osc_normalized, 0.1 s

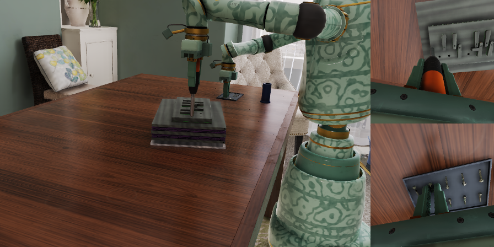R 493 -79 15, 0 1 -100, -4 -100 -1, 9. L 435 562 195, 0 0 -100, 0 -100 0, 30. Base. Camera 107 1500 391, 33 -89 -31, -93 -36 4

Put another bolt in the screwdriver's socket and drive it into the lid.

[0.000, 0.000, 0.000, 0.000, 0.000, 0.000, 0.83, 0.000, 0.000, 0.000, 0.000, 0.000, 0.000, 1.00, 0.000, 0.000, 0.000]
